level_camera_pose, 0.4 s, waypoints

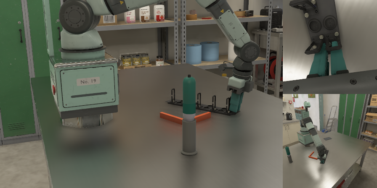R 335 424 1339, -12 98 13, 65 -2 76, 11. Camera 449, -1 26 97, 100 3 0
R584606585488598513565498576011

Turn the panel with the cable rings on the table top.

R584604584488598513565498576011
